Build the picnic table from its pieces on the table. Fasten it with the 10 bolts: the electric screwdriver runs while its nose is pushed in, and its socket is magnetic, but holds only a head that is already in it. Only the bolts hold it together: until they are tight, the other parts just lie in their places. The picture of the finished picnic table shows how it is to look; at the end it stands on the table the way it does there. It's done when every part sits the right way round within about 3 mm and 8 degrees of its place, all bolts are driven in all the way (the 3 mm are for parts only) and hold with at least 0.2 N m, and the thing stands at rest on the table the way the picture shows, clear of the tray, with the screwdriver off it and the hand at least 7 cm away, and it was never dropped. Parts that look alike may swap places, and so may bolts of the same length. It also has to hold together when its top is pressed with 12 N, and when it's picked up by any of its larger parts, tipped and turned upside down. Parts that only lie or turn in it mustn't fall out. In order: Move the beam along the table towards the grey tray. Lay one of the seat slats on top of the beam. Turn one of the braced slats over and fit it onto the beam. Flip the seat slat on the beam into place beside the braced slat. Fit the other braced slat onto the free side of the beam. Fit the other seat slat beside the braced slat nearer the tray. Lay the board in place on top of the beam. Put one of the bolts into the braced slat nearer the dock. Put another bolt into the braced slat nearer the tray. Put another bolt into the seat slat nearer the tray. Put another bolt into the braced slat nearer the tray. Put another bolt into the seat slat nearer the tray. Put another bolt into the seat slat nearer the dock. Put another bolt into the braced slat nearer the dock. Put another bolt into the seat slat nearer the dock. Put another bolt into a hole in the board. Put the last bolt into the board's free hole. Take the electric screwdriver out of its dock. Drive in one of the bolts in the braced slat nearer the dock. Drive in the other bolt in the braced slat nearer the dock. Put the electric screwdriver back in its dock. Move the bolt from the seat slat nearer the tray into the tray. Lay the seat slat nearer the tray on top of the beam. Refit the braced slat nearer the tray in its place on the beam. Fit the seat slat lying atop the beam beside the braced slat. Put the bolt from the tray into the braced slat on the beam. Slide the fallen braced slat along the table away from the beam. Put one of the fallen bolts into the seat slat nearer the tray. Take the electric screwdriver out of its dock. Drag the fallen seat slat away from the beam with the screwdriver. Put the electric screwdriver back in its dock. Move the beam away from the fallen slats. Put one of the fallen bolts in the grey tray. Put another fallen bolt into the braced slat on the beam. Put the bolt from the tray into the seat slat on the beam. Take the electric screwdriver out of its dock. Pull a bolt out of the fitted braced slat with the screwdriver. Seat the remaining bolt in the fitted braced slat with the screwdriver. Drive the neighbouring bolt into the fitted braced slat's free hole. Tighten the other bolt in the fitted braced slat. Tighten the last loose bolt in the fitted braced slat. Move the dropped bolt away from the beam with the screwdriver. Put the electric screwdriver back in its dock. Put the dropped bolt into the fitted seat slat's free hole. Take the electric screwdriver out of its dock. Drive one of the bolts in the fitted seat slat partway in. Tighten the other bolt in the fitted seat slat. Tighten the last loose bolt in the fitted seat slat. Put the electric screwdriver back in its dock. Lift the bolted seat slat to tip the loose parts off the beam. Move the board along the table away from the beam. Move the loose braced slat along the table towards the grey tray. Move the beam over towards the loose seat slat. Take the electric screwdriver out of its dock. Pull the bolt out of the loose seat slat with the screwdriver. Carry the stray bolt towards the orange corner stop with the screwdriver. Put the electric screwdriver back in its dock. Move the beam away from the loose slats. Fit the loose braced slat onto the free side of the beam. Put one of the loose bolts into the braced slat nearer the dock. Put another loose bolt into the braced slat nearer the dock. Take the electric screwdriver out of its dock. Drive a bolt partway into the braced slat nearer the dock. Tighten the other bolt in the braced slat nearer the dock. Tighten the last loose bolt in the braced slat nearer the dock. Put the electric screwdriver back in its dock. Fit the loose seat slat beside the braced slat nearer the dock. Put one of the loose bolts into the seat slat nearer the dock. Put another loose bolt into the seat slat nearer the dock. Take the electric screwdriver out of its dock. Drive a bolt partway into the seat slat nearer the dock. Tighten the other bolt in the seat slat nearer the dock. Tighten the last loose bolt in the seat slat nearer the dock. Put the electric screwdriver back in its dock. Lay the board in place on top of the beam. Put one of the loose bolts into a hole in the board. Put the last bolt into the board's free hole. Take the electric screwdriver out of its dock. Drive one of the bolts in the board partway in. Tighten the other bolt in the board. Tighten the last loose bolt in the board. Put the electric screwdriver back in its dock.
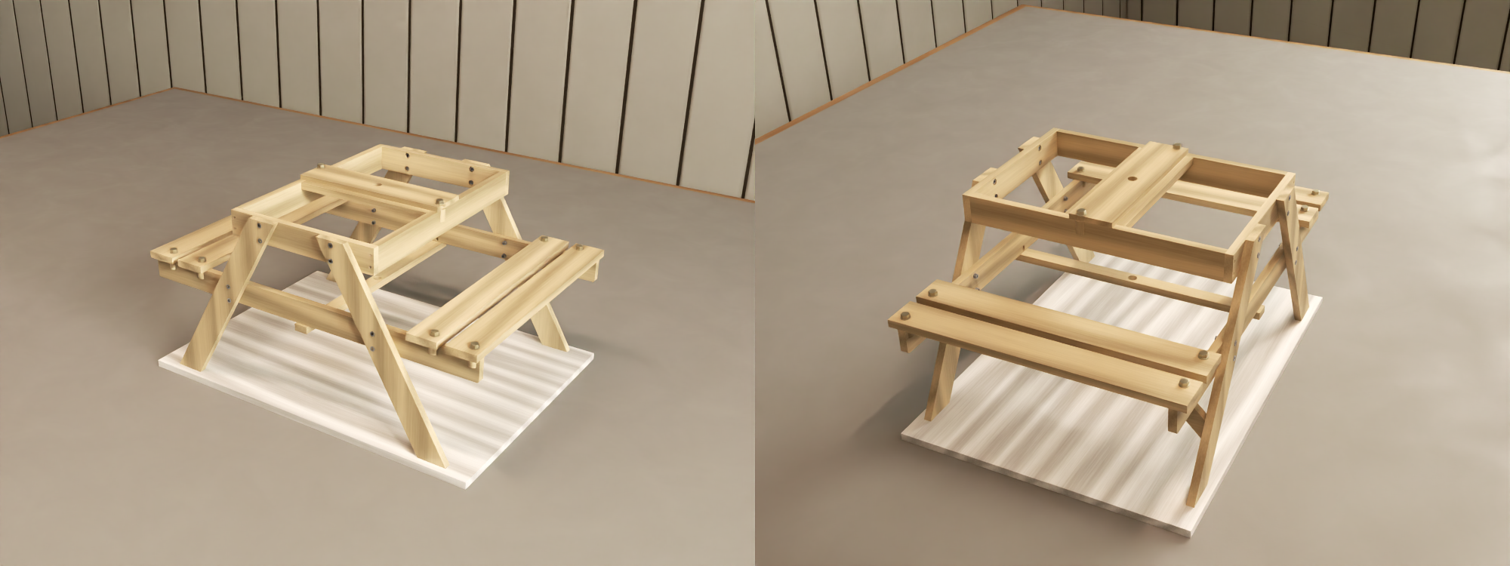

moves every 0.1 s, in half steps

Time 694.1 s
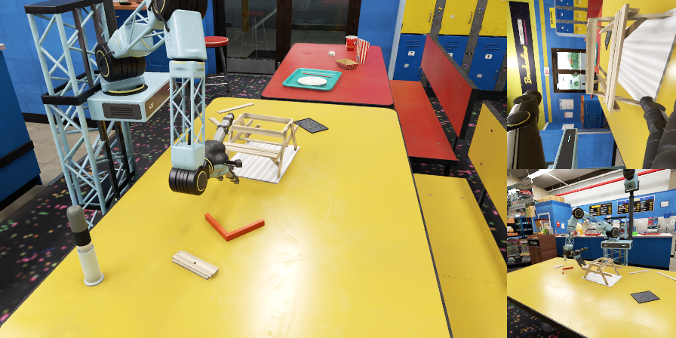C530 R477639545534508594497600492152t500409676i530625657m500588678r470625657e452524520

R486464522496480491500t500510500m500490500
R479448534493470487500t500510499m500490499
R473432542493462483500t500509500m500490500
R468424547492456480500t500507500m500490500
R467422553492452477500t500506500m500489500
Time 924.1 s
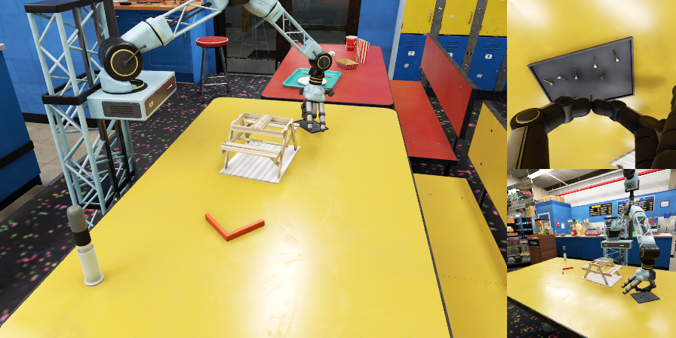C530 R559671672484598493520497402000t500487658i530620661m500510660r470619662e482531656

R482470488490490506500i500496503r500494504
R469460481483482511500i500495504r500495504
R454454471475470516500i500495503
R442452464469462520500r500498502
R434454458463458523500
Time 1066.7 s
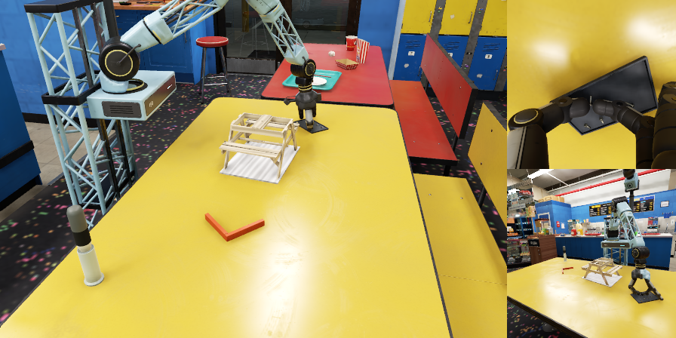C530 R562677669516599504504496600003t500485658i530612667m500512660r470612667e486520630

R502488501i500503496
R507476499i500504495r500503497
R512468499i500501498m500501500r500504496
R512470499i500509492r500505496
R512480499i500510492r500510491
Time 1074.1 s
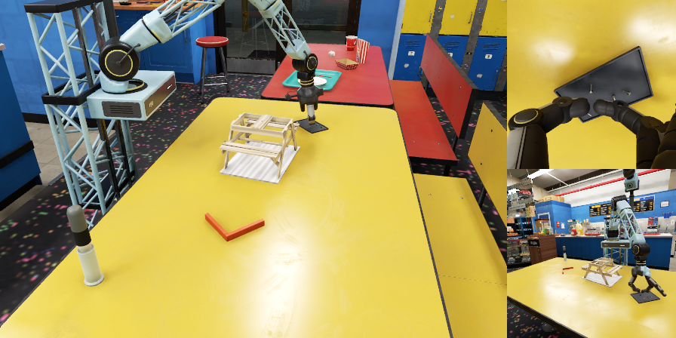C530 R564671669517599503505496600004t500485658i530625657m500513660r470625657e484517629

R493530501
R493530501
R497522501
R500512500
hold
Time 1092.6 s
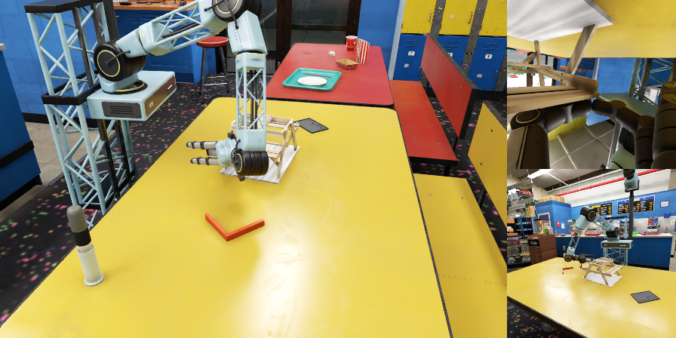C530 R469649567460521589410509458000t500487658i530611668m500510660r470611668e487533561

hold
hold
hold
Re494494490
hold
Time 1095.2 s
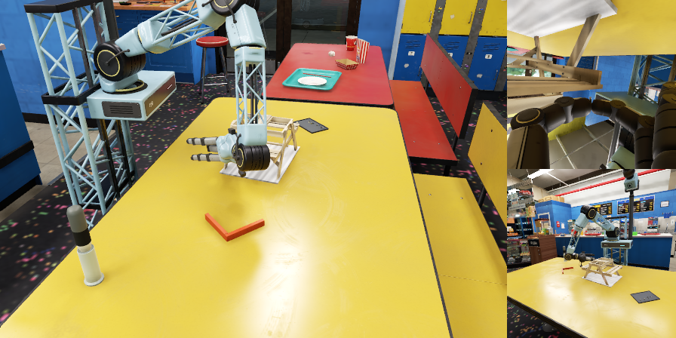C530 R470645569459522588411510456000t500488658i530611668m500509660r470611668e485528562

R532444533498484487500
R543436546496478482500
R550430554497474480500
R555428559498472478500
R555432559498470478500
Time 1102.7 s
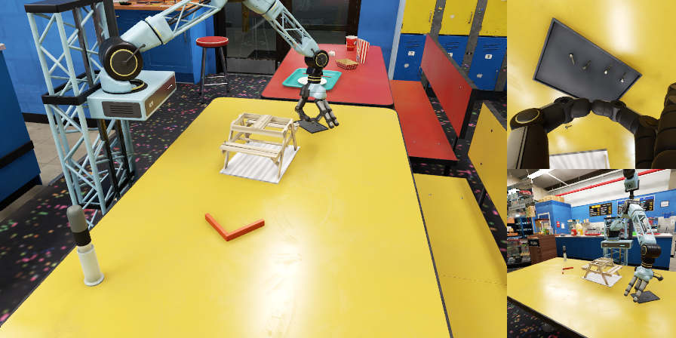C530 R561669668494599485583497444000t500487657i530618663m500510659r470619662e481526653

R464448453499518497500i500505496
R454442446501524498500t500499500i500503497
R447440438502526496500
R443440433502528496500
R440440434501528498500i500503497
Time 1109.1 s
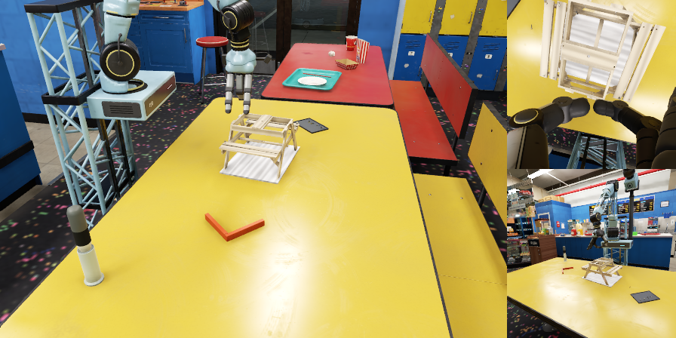C530 R489613588506598518482519403004t500485658i530622659m500513660r470624657e411460607

R456540472529510493500
R456540472529510493500
R455542474529510493500
R454544475530510491500
R456544476530510491500
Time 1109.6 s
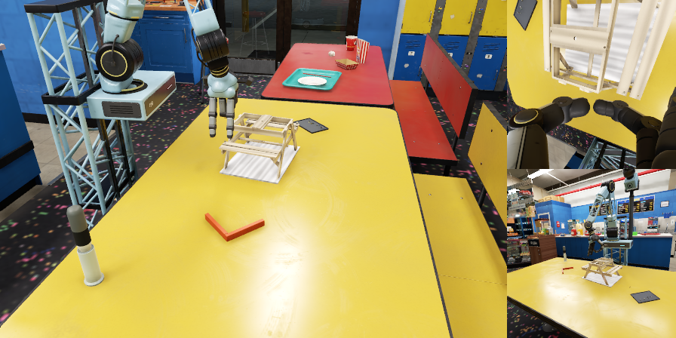C530 R478623582515590540476543413004t500485658i530622659m500513660r470624657e421464597

R456544476530510491500
R456546476530512491500
R455546474529512493500
R456546476529510493500e579562411
R459546478529510493500
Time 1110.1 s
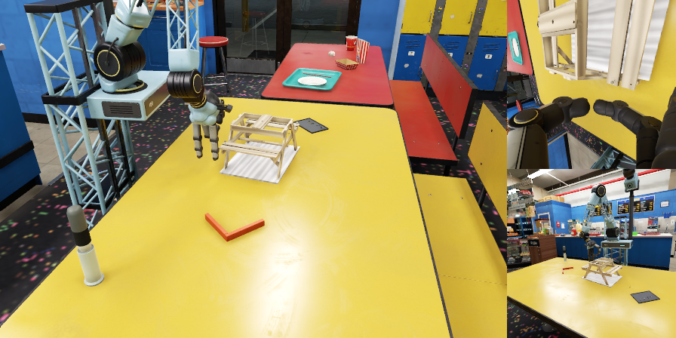C530 R466636576528573563472569433004t500485658i530622659m500513660r470624657e441476577

R468548483526508494500
R479548489519506494500
R492546498514504496500
R502540505
R507530508
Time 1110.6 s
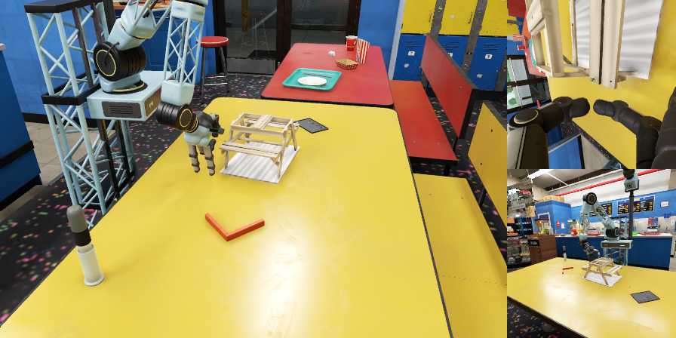C530 R463648574534562571473578444004t500485658i530622659m500513660r470624657e455494556

R508518506
R505510503
hold
hold
hold
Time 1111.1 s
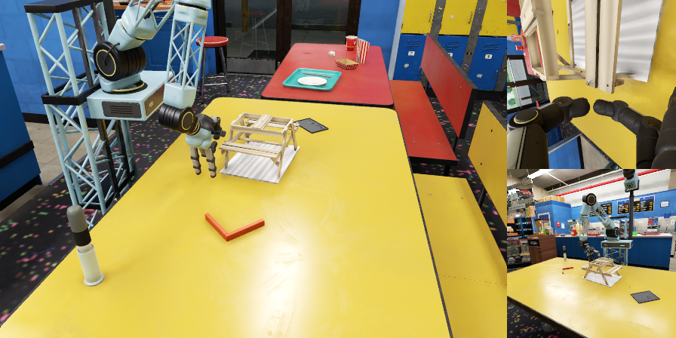C530 R464650575534563570472578444004t500485658i530622659m500513660r470624657e457496556

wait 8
R502502501
R505504498
R506508497500502500500
R507510495
R509510496
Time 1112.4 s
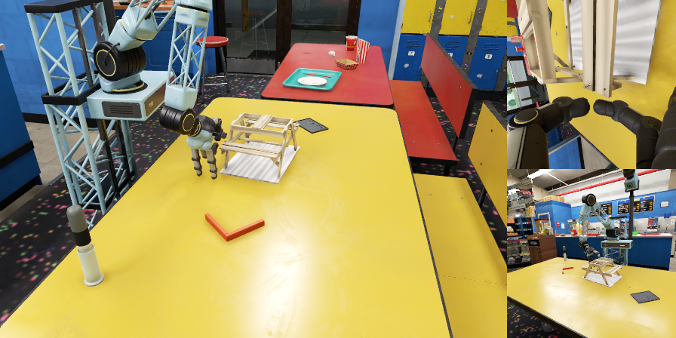C530 R465651575534562570472578444004t500485658i530622659m500513660r470624657e458497555

R508504498
R505500498
R504500497
hold
R503500499
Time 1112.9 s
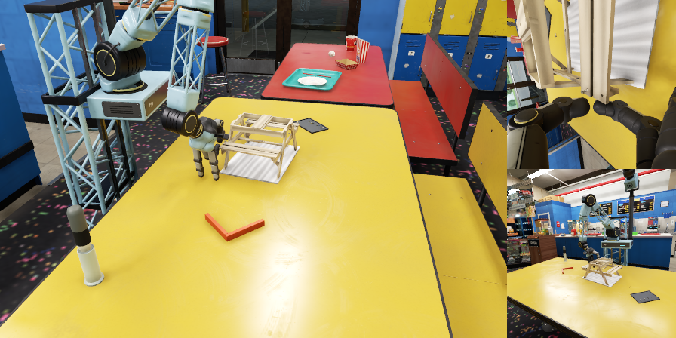C530 R467652574534563570472578444004t500485658i530622659m500513660r470624657e459498555

R503500499
R504500497
hold
hold
hold
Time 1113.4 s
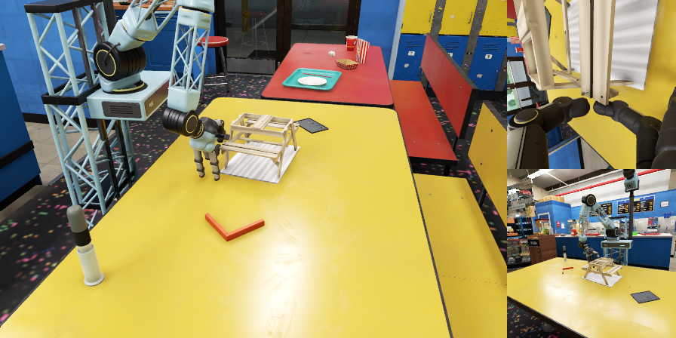C530 R467652574534563570472578444004t500485658i530622659m500513660r470624657e459498555

R496500503
R493500505e504502505
R491498513
R495496522
R499494531
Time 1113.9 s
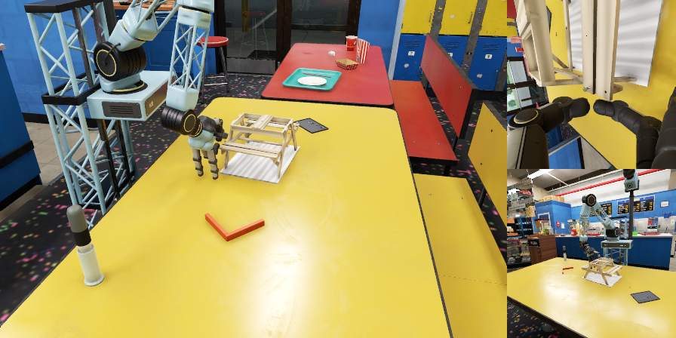C530 R466652576534563570472578444004t500485658i530622659m500513660r470624657e459498556

R503494533
R505494530
R503496520
R502498510
hold
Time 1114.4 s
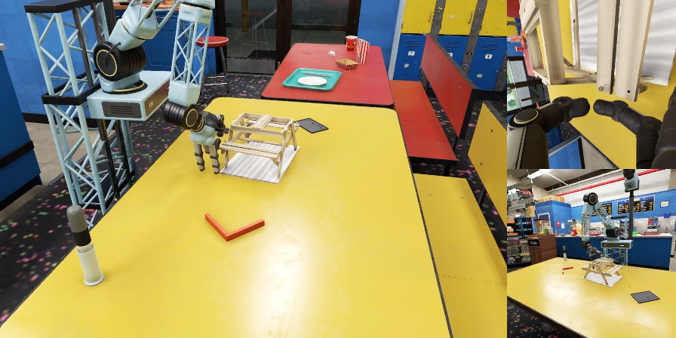C530 R466650583534563570472578444004t500485658i530622659m500513660r470624657e459496560

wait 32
R501502498
R505504496
R509506496
R511506497500498500500
R508506498
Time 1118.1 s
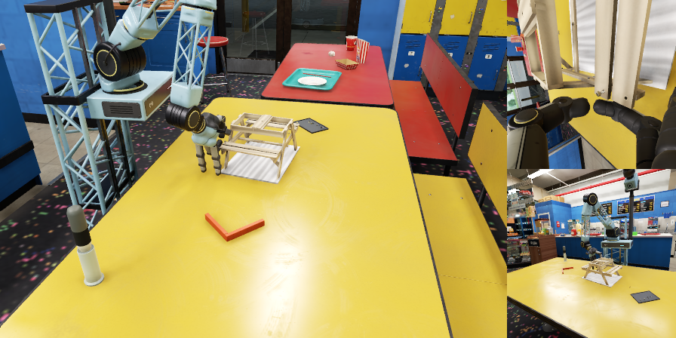C530 R468651582534562570472578444004t500485658i530622659m500513660r470624657e460497559

R506504497
R506500497
hold
R503500499
R503500499
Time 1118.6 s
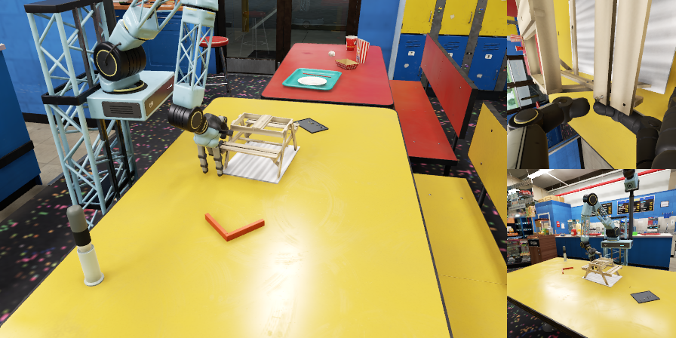C530 R469652581534563570473578444004t500485658i530622659m500513660r470624657e460497559

R504498497
R504498497
hold
hold
hold
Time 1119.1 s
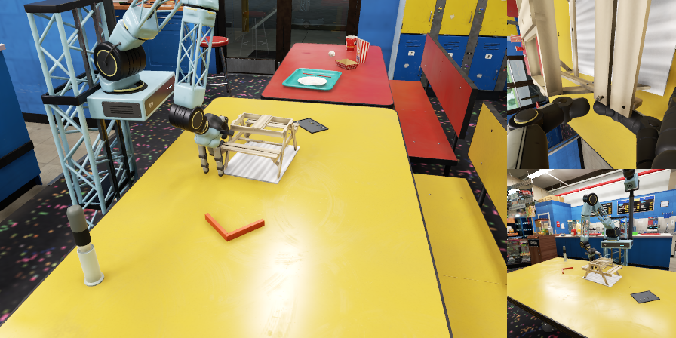C530 R470652581534563570472578444004t500485658i530622659m500513660r470624657e460497559

R497500501
R492498502
R487494502
R484488500
R482480495
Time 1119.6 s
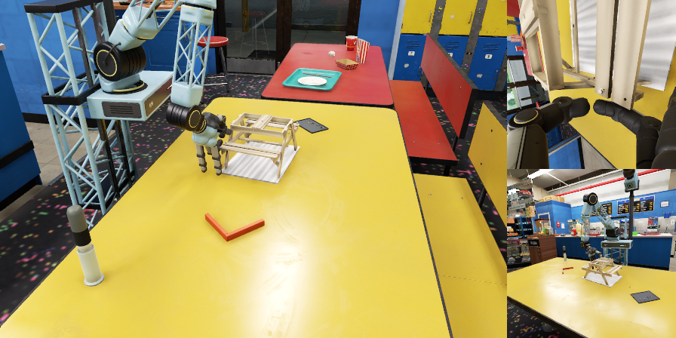C530 R468650581534563570472578444004t500485658i530622659m500513660r470624657e459496559

R484476492
R489480492
R493486496
hold
hold
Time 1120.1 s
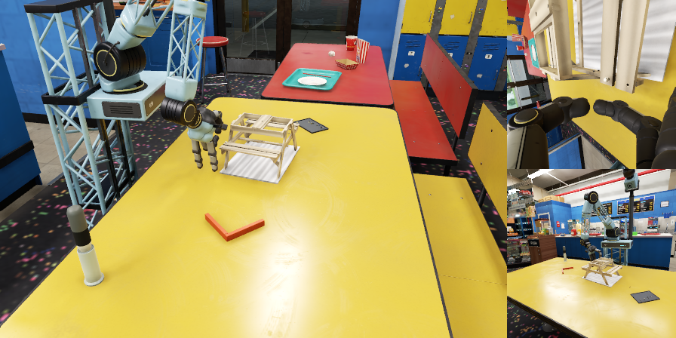C530 R465646580534563570472578444004t500485658i530622659m500513660r470624657e455492560

hold
hold
hold
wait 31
R501492498501498498500
R502482496499496497500
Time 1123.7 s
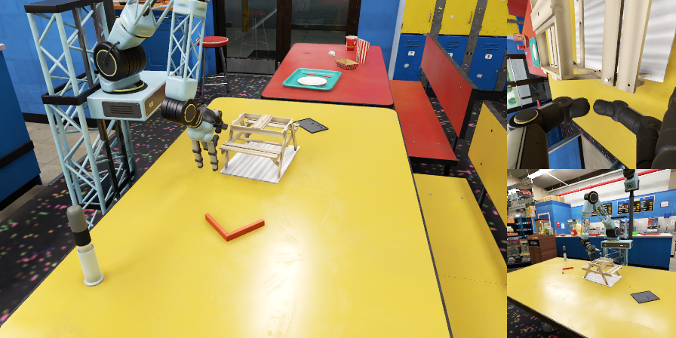C530 R465645580534562571474578444004t500485658i530622659m500513660r470624657e454491560

R510472490497488494500
R518466483494476490500e485476528
R530464473491464484500
R538464468488454480500
R543462462487446477500
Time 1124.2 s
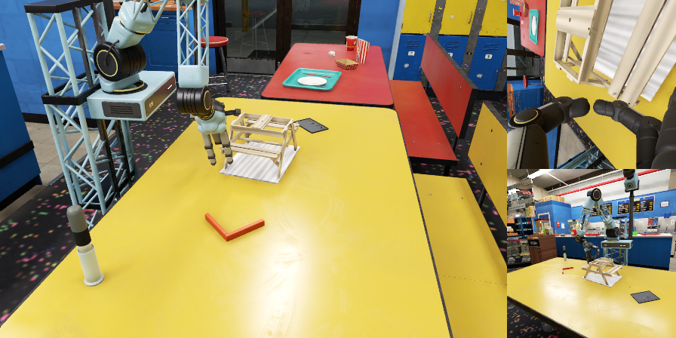C530 R472635573520565574503575433004t500485658i530622659m500513660r470624657e450485567

R545464463485444476500
R546466465486444475500
R544466469486444475500
R544468473485444476500e502492526
R544468481485444476500
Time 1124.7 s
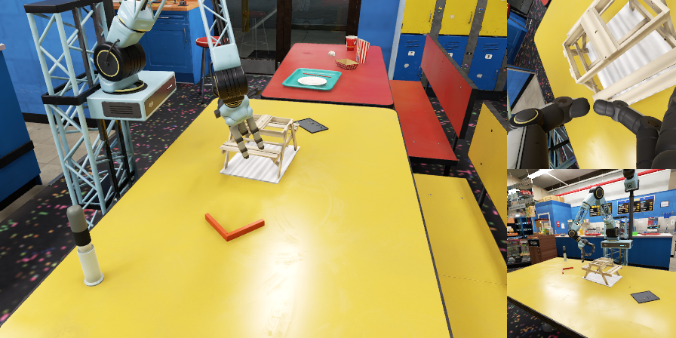C530 R483626564497573569554559440004t500485658i530622659m500513660r470624657e449482573

R542468486486444475500
R538468489486444475500
R537468495485446476500
R537470504484444475500
R535470512484444475500
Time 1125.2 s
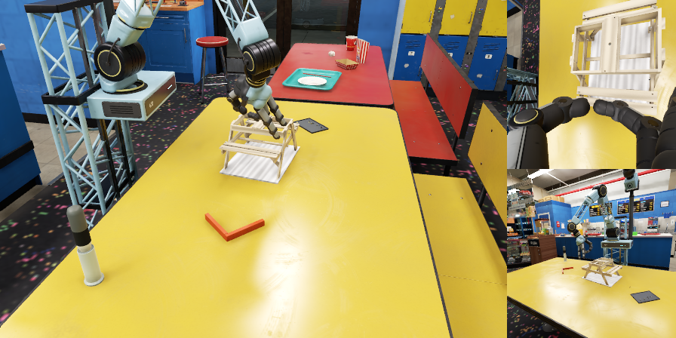C530 R492619562484582555587537469004t500485658i530622659m500513660r470624657e446478580

R534470518485444476500
R532470521485446476500
R531472526485444474500
R529470534485444474500
R528472540484444475500
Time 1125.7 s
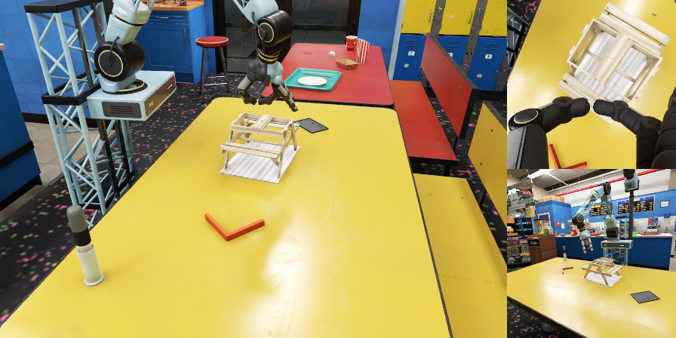C530 R501611568482593533598513516004t500485658i530622659m500513660r470624657e437472589

R528474545484446475500
R528474549485446476500
R528476554486444475500
R528480554486444475500
R521484550485450476500
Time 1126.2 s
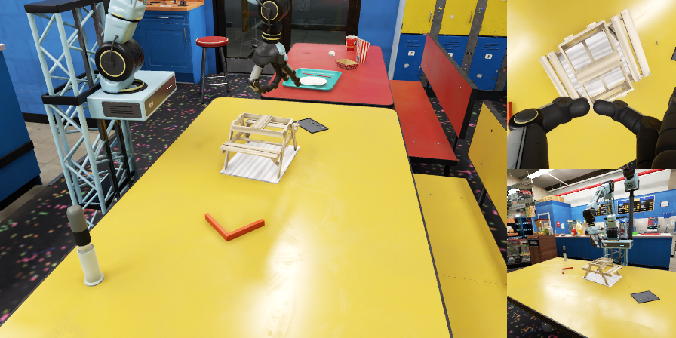C530 R509605583494599511574497567004t500485658i530622659m500513660r470624657e426466597

R517488545488458480500
R512490533491470486500
R509494521494480490500
R504498509
R499498502501498498500
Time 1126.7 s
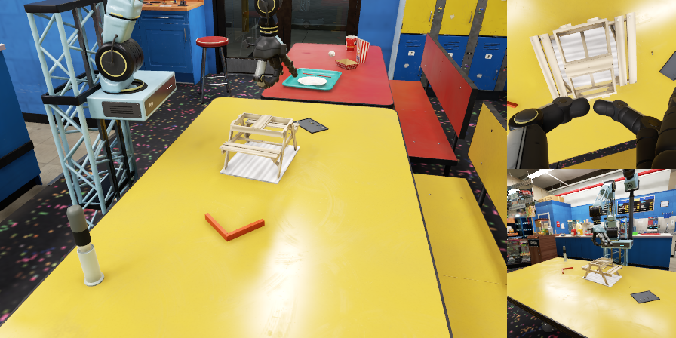C530 R512603589502600504558495581004t500485658i530622659m500513660r470624657e420463601

R500500500
R500500500500500500500
hold
hold
hold
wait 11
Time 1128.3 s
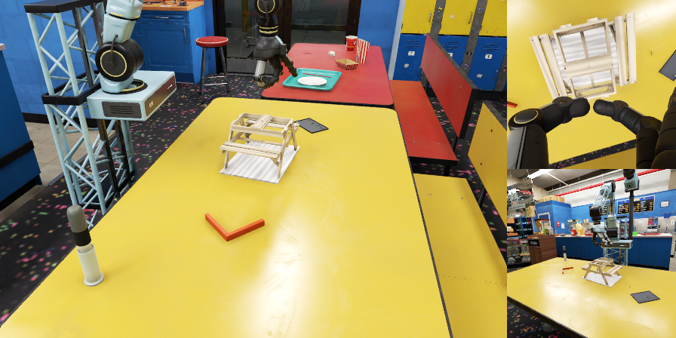C530 R512603589502600505558495581004t500485658i530622659m500513660r470624657e420463601

R502502505
R507508513502498501500
R513516527501494503500
R519526540501490503500e535512514
R527540555503488504500
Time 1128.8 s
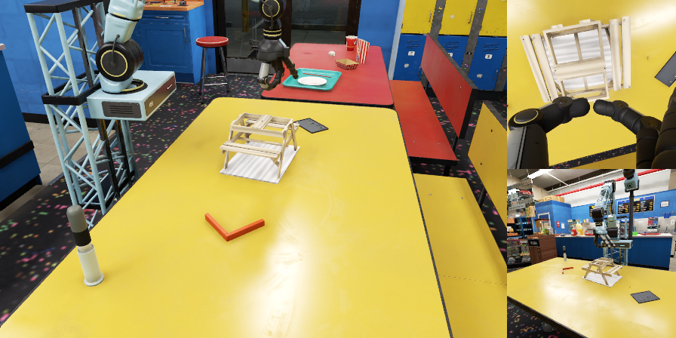C530 R515607596500600506554495584004t500485658i530622659m500513660r470624657e424465602

R532550563503488504500
R533556565503486504500
R530556566504486502500
R529556565504488502500
R529558565503488504500
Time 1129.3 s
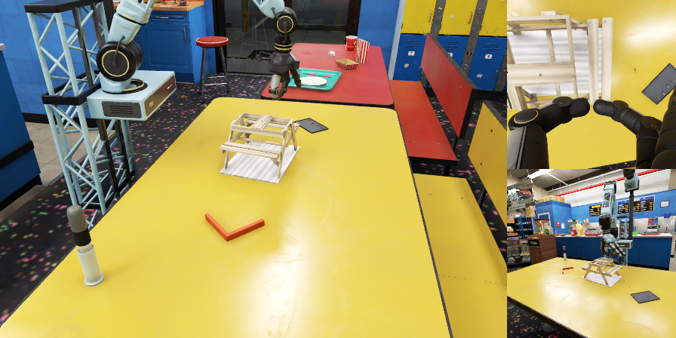C530 R524623613495600508544495590004t500485658i530622659m500513660r470624657e441473606

R529560565503486504500
R526564566504486502500
R527566564504488502500
R530566563504488502500
R530568559504488502500
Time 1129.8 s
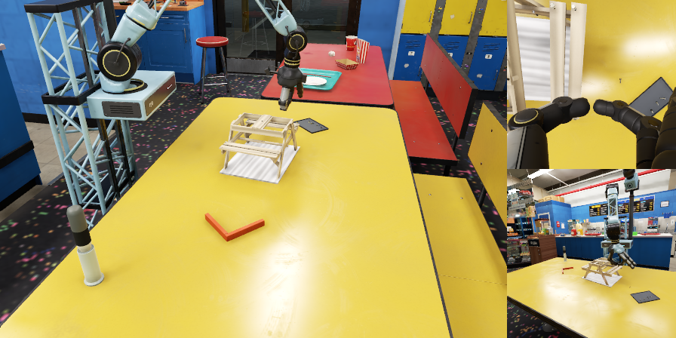C530 R531640631491599509533495594004t500485658i530622659m500513660r470624657e459485612

R529568556504488502500e558556527
R527570555504488502500
R528570554504488502500
R527572551504490502500
R525572547502490501500
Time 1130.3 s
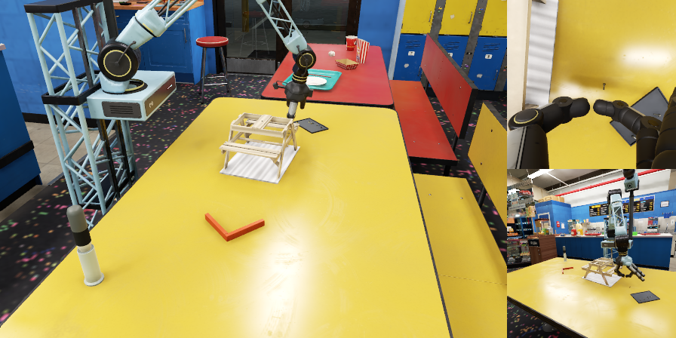C530 R539660646486599510522493597004t500485658i530622659m500513660r470624657e475502619

R519568542502492501500
R510556532502494501500
R503538520
R501522512501498498500
R497510505
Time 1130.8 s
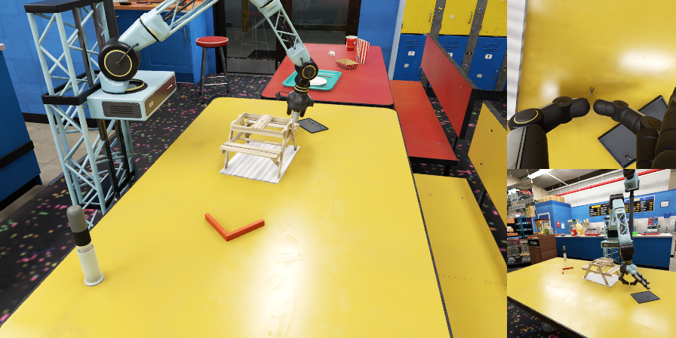C530 R541671652485598510518493598004t500485658i530622659m500513660r470624657e482513623

hold
R500500500
hold
hold
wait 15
R496504500500502500500
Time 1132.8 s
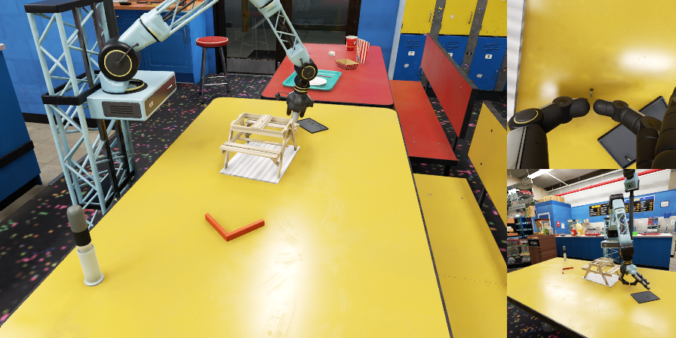C530 R541672653485598510518493598004t500485658i530622659m500513660r470624657e482513623

R489510503502504501500
R486520504502504501500
R486526504500504500500
R490524506
R494514503
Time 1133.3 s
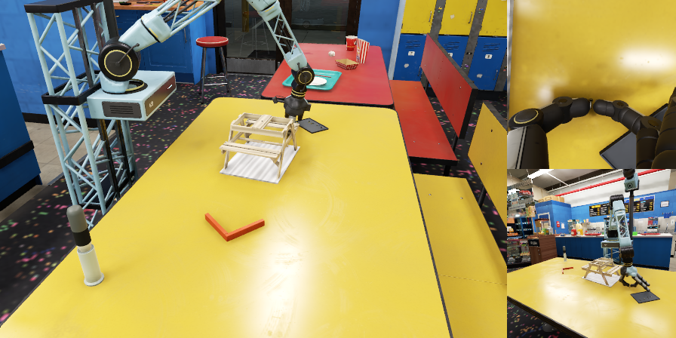C530 R538677654485598511521492597004t500485658i530622659m500513660r470624657e484515624

R498508499
hold
R500500500
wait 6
Rt500501500i500503497m500499500
Rt500504500m500495500
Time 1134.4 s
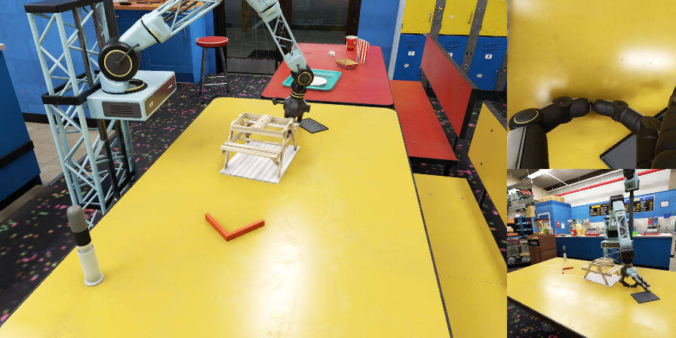C530 R537678654485598511521492597003t500486658i530622660m500512660r470624657e484516624

Rt500505500
Ri500503497m500495500
Rt500500499i500503498m500499499r500499501
R500498500i500502498r500498502
R500494500i500501499r500497503
